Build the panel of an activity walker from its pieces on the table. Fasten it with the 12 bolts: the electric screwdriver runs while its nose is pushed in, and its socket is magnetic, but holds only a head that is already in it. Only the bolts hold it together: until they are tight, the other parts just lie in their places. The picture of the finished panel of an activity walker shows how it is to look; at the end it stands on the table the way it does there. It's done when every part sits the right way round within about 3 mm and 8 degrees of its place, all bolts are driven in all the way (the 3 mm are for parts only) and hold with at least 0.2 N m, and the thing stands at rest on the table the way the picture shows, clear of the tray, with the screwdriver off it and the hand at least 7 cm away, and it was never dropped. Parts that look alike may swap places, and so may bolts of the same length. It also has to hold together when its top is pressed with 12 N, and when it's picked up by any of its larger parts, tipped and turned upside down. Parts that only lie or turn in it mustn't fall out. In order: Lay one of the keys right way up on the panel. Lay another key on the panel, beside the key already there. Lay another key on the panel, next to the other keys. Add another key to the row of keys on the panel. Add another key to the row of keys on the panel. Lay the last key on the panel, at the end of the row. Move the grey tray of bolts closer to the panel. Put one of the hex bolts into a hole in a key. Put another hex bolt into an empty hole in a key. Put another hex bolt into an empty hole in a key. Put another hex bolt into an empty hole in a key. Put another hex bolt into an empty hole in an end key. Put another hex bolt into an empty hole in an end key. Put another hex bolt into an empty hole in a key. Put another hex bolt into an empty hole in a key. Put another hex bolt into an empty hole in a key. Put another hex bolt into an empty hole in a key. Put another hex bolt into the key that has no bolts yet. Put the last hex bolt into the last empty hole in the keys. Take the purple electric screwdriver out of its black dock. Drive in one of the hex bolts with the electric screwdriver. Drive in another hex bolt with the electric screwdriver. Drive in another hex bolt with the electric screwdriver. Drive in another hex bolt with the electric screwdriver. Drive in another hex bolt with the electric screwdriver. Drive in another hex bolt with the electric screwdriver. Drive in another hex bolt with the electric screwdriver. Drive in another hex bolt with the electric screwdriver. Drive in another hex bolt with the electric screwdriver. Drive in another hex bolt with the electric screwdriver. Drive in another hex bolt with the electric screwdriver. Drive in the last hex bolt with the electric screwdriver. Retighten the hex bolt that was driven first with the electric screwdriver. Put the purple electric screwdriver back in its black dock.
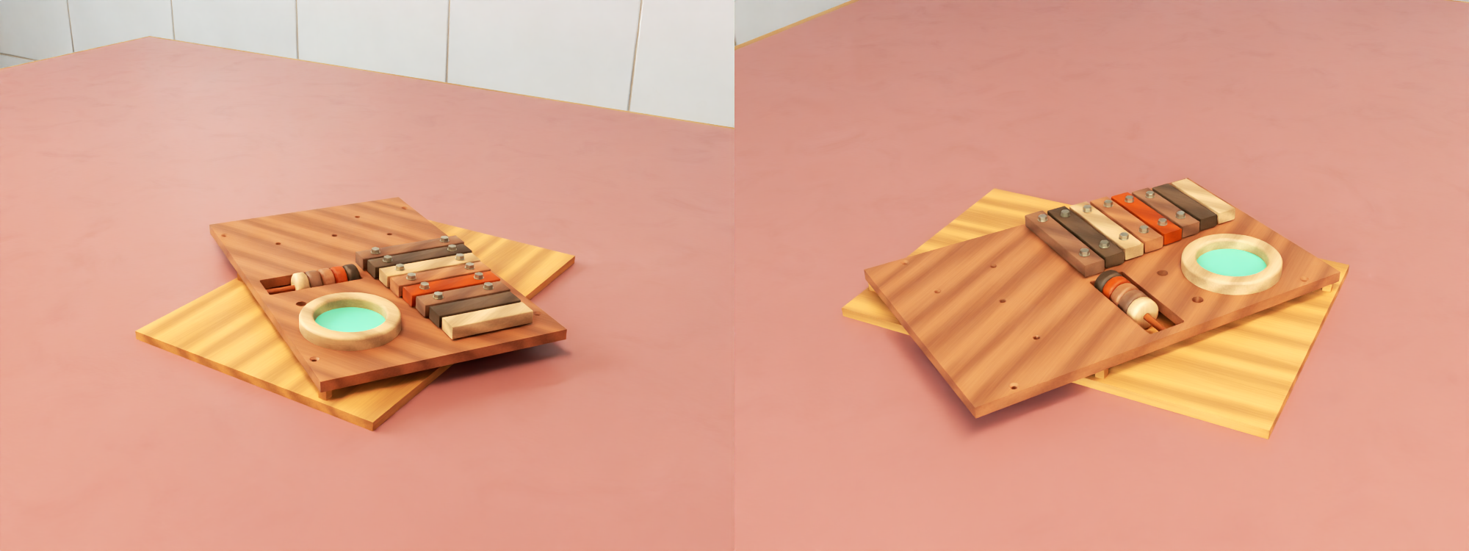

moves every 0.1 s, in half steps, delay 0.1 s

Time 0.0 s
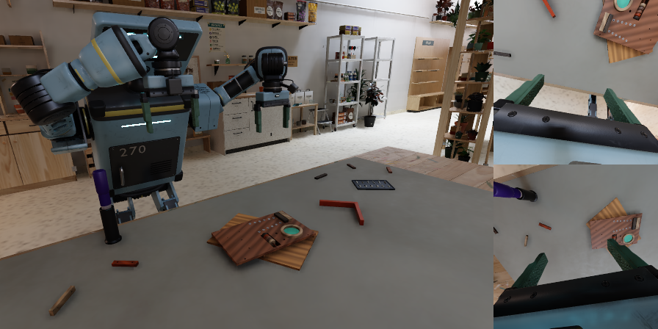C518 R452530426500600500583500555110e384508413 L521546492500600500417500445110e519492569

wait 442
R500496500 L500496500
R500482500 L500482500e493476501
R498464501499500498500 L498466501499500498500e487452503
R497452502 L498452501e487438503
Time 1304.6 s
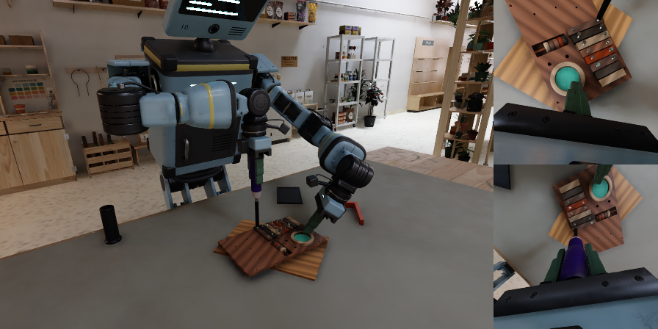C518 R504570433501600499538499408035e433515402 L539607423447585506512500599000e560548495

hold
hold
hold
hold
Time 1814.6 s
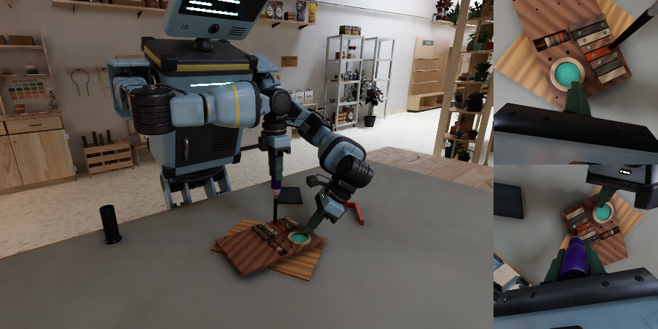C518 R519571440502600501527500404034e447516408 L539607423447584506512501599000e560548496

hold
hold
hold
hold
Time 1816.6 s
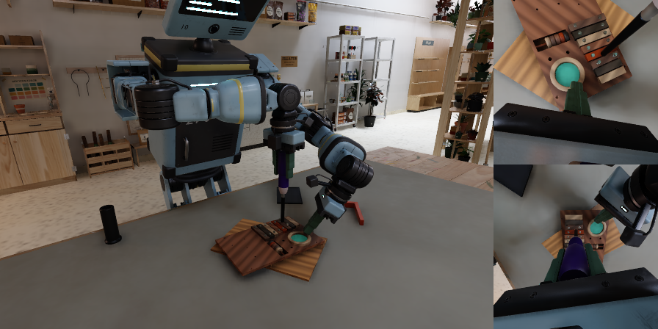C518 R524568435502600502567500426034e450514410 L539607423447584506512501599000e560548496

hold
hold
hold
hold
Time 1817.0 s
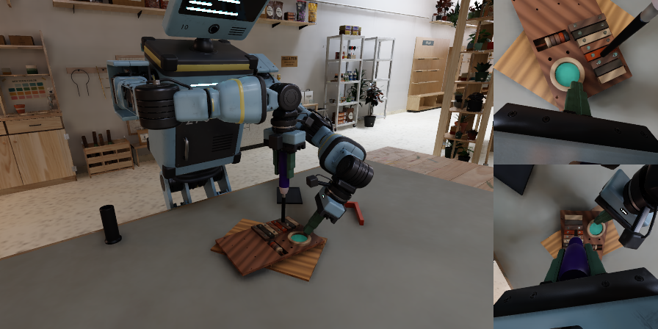C518 R524568435502600502568500427034e450514410 L539607423447584506512501599000e560548496

hold
hold
hold
hold
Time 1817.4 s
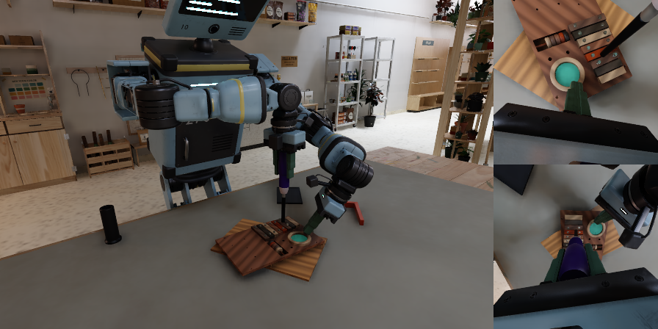C518 R524568435502600502568500427034e450514410 L539607423447584506512501599000e560548496

hold
hold
hold
hold
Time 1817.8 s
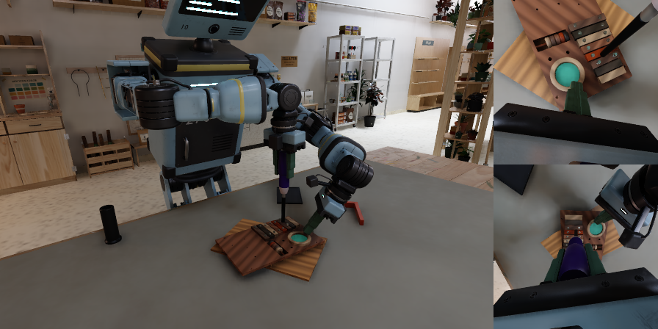C518 R524568435502600502568500427034e450514410 L539607423447584506512501599000e560548496

hold
hold
hold
hold
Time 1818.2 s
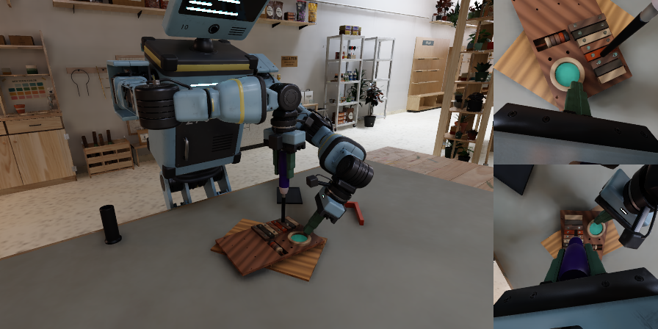C518 R524568435502600502568500427034e450514410 L539607423447584506512501599000e560548496

hold
hold
hold
hold
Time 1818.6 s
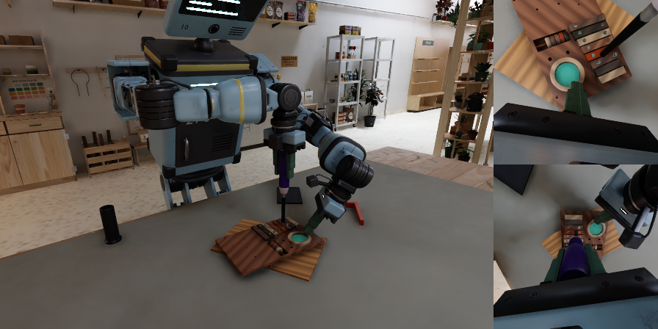C518 R524568435502600502568500427034e450514410 L539607423447584506512501599000e560548496

hold
hold
hold
hold
